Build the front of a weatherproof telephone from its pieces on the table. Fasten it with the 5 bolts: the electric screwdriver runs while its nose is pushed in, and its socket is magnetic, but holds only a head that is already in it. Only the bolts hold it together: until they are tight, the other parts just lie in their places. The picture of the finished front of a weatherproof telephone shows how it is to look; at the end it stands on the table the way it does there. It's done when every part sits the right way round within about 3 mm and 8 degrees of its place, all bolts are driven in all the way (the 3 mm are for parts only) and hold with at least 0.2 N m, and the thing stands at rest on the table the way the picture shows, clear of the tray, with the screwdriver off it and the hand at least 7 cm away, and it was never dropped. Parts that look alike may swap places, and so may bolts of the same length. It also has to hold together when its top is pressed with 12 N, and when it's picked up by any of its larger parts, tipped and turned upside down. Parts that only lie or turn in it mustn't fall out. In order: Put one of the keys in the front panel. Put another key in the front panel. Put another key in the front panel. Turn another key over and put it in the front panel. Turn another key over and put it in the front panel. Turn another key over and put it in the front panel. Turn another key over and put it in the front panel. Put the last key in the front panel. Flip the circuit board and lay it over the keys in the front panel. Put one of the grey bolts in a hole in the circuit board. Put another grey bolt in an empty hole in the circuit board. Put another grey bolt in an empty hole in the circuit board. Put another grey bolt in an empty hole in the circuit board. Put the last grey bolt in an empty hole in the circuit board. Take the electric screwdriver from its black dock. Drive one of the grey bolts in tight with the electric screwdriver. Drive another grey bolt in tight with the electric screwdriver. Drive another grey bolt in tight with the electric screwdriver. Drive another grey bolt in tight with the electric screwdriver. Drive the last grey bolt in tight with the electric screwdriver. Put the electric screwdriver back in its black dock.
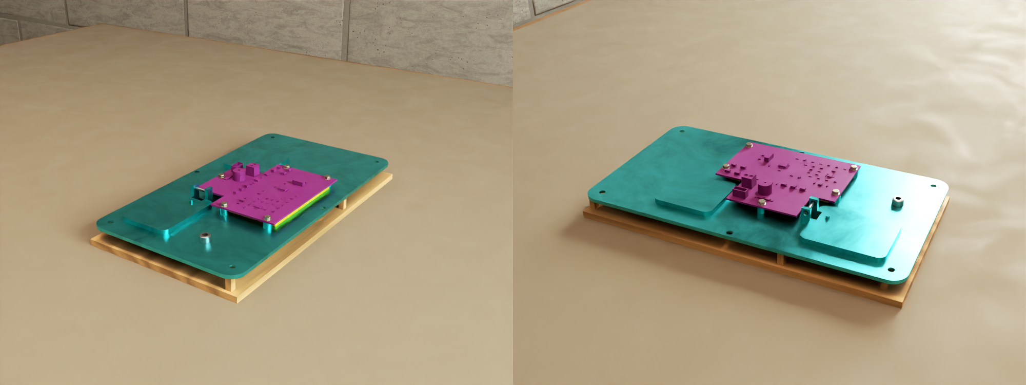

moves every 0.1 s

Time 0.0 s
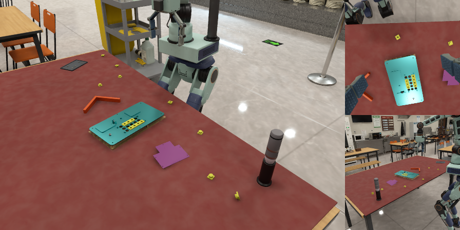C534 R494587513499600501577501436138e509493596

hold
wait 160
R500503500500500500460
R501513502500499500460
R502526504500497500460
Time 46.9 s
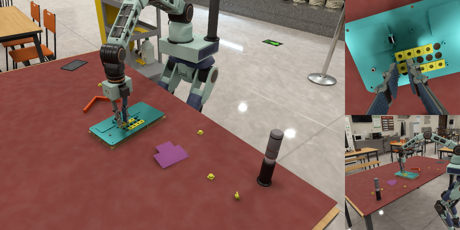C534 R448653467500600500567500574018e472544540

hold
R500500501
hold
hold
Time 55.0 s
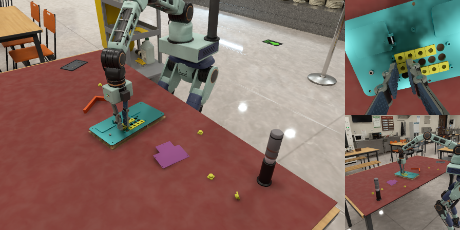C534 R448656467500600499567501574018e471545540

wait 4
R500502500
R501502500
R500502500
R499502501
R499502500
R500502499
R500502500
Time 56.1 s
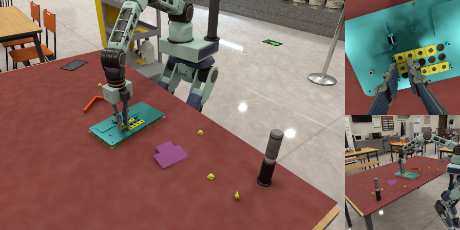C534 R448656467500600500567500574018e471546540

R500502501
hold
R499502500
R500502500
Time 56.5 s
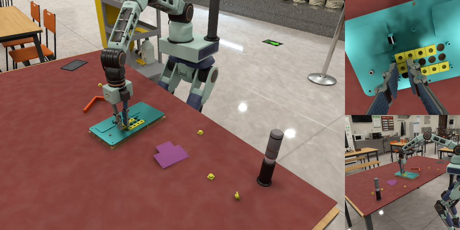C534 R448656467500600500567500574018e471545540

R501502500
hold
R500502500
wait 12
R501502500
hold
R500502501
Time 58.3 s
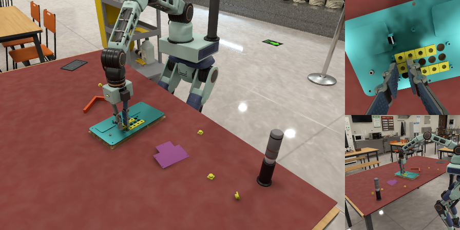C534 R448656467500600499567501574018e471545540

R500502500
hold
hold
R500502501
hold
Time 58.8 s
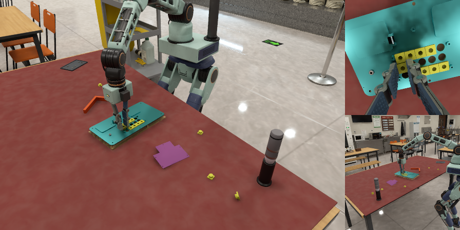C534 R448656467500600499567501574018e471545540

R499502500
R500502500
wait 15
R501502500
hold
R500502501
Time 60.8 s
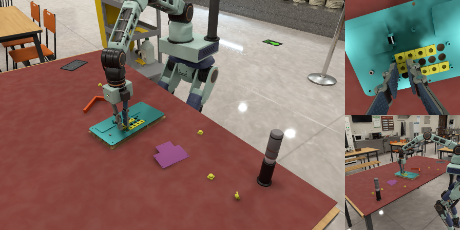C534 R448656467500600499567501574018e471545540

R499502501
R500502499
hold
R501502501
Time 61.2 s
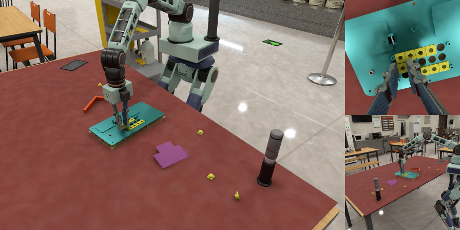C534 R448656467500600499567501574018e471546540

R500502501
R499502500
hold
R501502500
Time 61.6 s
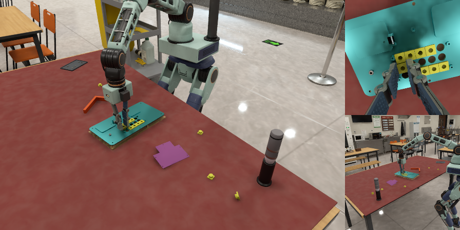C534 R448656467500600500567500574018e471546540

hold
R500502500
hold
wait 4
Re496501502
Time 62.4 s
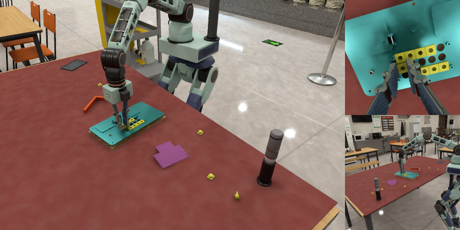C534 R448656467500600499567501574018e471546540

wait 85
R500501500
hold
hold
R500501499
